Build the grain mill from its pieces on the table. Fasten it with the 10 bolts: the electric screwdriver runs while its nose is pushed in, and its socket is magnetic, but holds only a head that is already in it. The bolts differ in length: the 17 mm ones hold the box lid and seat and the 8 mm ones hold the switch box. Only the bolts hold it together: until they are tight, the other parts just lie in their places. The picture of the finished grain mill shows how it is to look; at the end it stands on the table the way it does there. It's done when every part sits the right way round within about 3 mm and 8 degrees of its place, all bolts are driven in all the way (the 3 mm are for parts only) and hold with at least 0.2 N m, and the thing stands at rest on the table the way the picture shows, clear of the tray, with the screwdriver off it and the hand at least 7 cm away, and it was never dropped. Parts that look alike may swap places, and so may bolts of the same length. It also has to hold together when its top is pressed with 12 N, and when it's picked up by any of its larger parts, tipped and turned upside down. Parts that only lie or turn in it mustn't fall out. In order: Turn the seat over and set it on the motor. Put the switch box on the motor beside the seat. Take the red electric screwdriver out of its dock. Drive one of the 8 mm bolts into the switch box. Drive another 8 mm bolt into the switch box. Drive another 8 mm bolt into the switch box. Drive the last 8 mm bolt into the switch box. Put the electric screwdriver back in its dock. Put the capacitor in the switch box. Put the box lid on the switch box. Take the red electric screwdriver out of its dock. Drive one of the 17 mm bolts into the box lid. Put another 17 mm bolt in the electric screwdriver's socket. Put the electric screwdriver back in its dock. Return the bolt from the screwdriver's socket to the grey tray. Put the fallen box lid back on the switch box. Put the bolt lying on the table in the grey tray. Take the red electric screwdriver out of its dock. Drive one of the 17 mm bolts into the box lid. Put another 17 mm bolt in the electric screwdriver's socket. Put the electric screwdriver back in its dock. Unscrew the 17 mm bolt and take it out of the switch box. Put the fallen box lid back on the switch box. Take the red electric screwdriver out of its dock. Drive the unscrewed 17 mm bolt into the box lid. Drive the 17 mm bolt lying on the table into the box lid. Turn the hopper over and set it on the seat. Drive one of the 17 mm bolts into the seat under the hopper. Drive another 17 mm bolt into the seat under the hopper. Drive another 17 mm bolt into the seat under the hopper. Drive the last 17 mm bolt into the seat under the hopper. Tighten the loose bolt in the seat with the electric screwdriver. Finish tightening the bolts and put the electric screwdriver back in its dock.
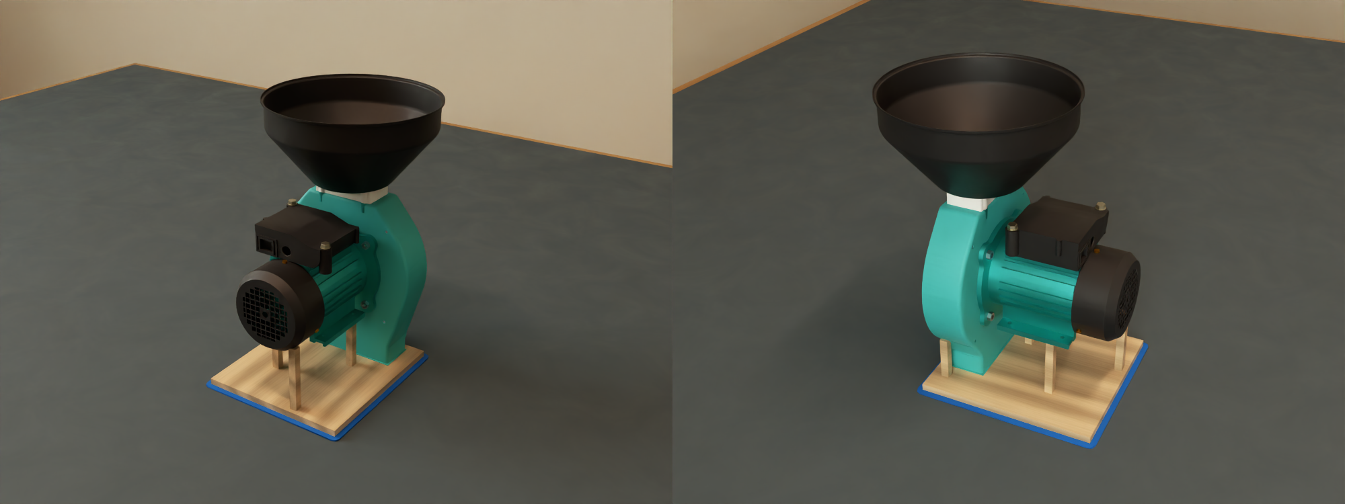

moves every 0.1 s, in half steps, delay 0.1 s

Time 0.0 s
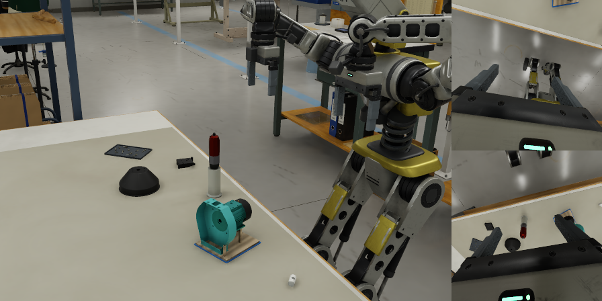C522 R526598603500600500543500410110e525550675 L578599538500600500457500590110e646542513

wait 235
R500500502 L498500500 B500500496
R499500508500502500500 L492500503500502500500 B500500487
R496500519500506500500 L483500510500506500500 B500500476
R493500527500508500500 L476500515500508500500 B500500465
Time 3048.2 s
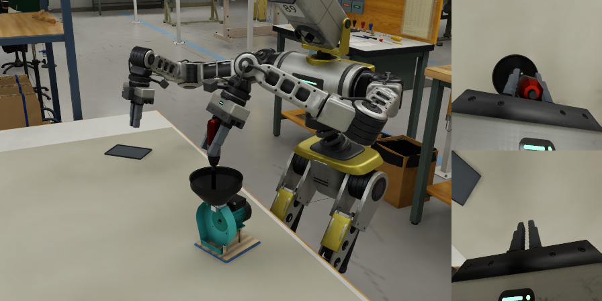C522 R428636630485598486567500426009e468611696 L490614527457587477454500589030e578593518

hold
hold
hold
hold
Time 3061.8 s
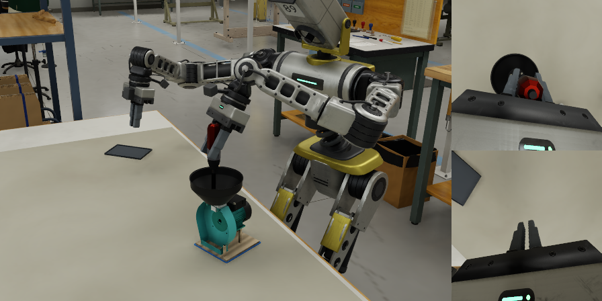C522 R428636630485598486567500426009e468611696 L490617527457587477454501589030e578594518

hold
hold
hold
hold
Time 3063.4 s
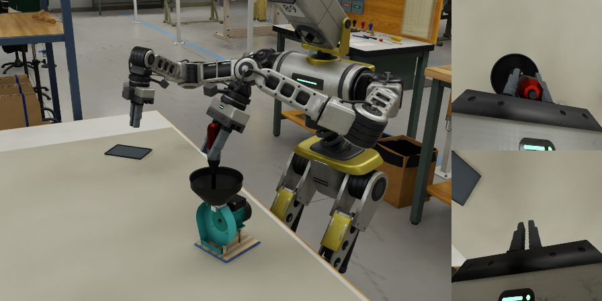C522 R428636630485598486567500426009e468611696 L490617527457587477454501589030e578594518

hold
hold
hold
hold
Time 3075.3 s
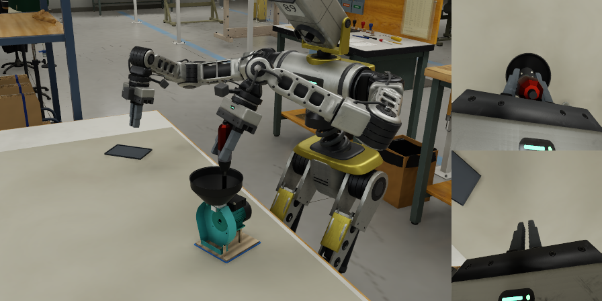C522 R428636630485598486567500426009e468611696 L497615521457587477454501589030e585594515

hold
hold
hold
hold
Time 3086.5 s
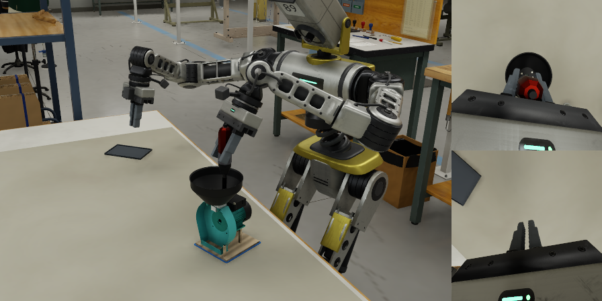C522 R428636630485598486567500426009e468611696 L497617521457587477454501589030e585595515

hold
hold
hold
hold
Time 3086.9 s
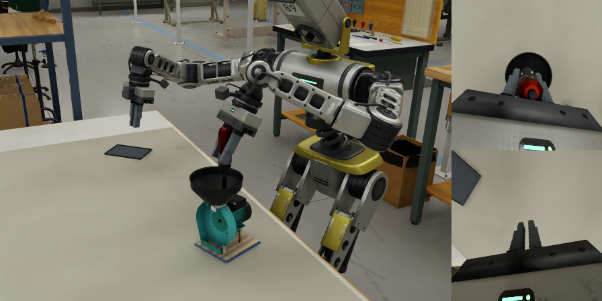C522 R428636630485598486567500426009e468611696 L497617521457587477454501589030e585595515

hold
hold
hold
hold
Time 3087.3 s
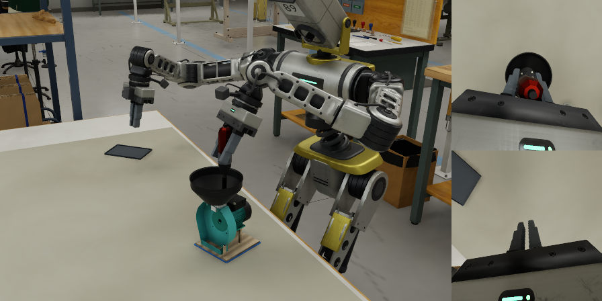C522 R428636630485598486567500426009e468611696 L497617521457587477454501589030e585595515

hold
hold
hold
hold
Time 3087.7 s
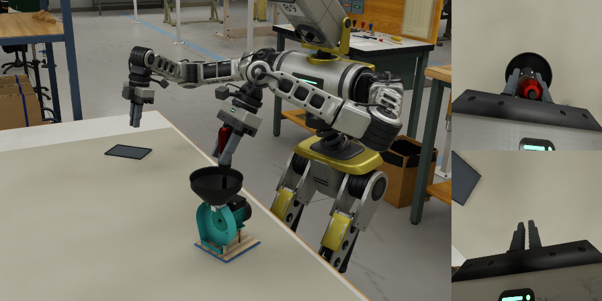C522 R428636630485598486567500426009e468611696 L497617521457587477454501589030e585595515

hold
hold
hold
hold
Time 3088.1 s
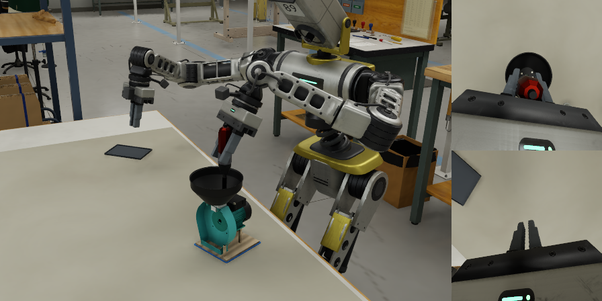C522 R428636630485598486567500426009e468611696 L497617521457587477454501589030e585595515

hold
hold
hold
hold
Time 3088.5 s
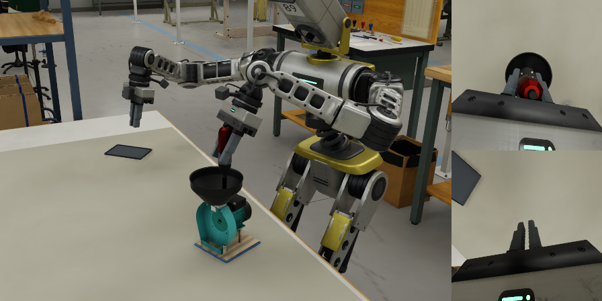C522 R428636630485598486567500426009e468611696 L497617521457587477454501589030e585595515

hold
hold
hold
hold
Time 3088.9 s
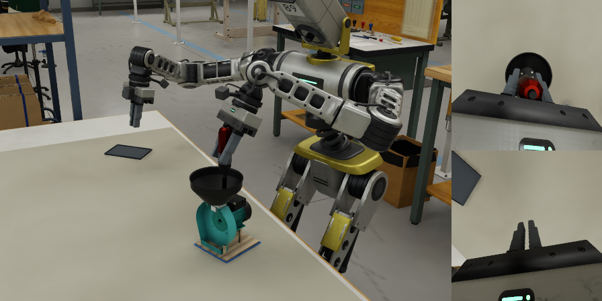C522 R428636630485598486567500426009e468611696 L497617521457587477454501589030e585595515

hold
hold
hold
hold
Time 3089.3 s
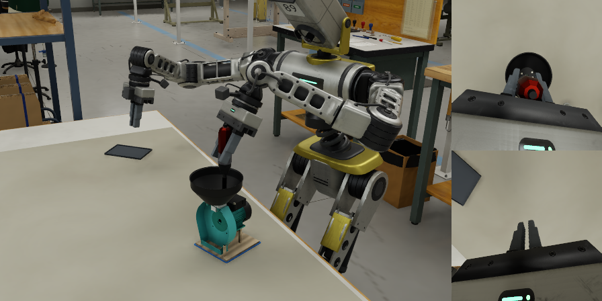C522 R428636630485598486567500426009e468611696 L497617521457587477454501589030e585595515

hold
hold
hold
hold
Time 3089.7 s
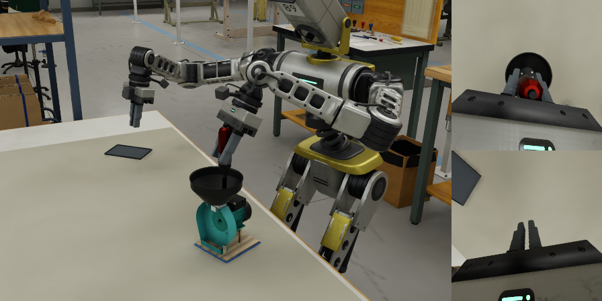C522 R428636630485598486567500426009e468611696 L497617521457587477454501589030e585595515

hold
hold
hold
hold
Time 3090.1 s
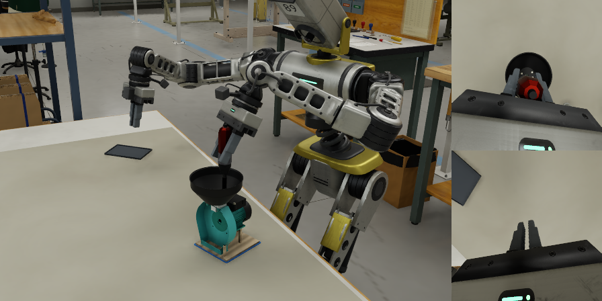C522 R428636630485598486567500426009e468611696 L497617521457587477454501589030e585595515

hold
hold
hold
hold
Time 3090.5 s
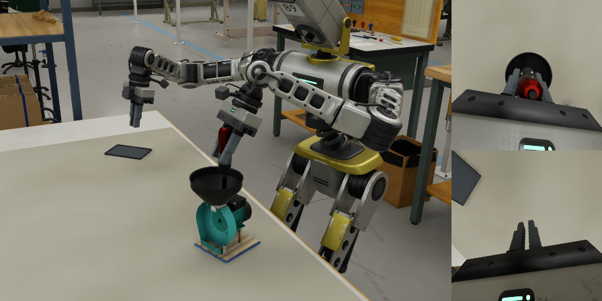C522 R428636630485598486567500426009e468611696 L497617521457587477454501589030e585595515

hold
hold
hold
hold
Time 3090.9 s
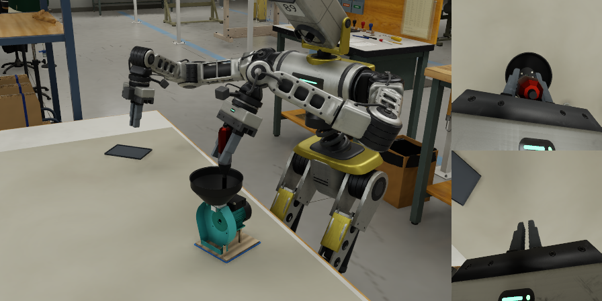C522 R428636630485598486567500426009e468611696 L497617521457587477454501589030e585595515

hold
hold
hold
hold
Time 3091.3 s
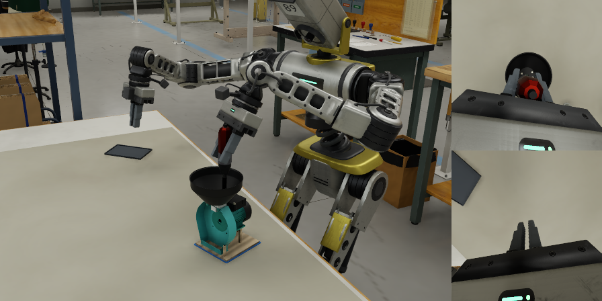C522 R428636630485598486567500426009e468611696 L497617521457587477454501589030e585595515

hold
hold
hold
hold
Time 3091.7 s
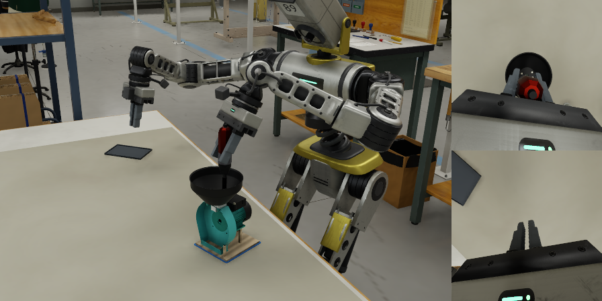C522 R428636630485598486567500426009e468611696 L497617521457587477454501589030e585595515

hold
hold
hold
hold
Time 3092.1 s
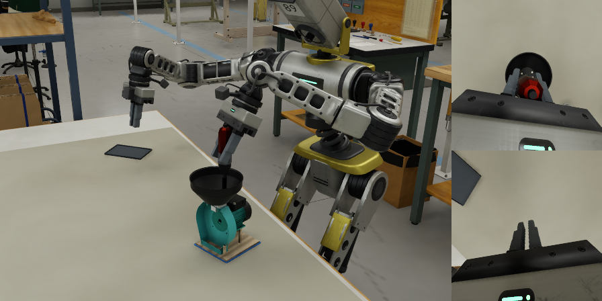C522 R428636630485598486567500426009e468611696 L497617521457587477454501589030e585595515

hold
hold
hold
hold
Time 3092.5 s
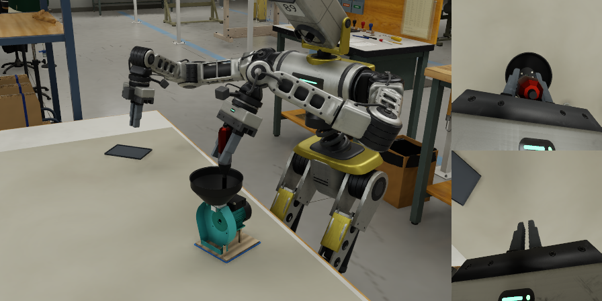C522 R428636630485598486567500426009e468611696 L497617521457587477454501589030e585595515

hold
hold
hold
hold
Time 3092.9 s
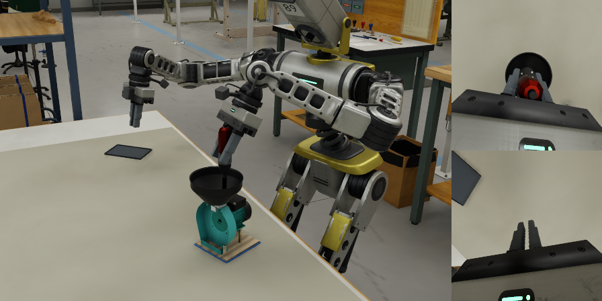C522 R428636630485598486567500426009e468611696 L497617521457587477454501589030e585595515

hold
hold
hold
hold
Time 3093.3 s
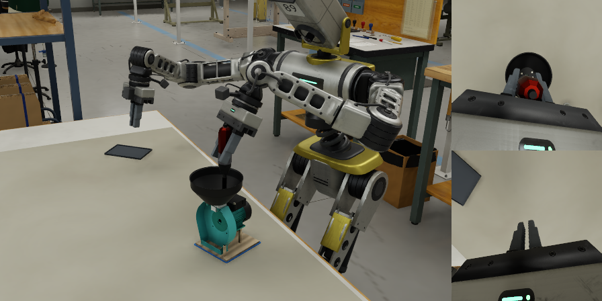C522 R428636630485598486567500426009e468611696 L497617521457587477454501589030e585595515

hold
hold
hold
hold
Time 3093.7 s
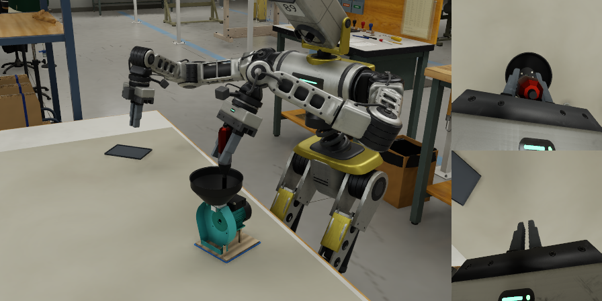C522 R428636630485598486567500426009e468611696 L497617521457587477454501589030e585595515

hold
hold
hold
hold
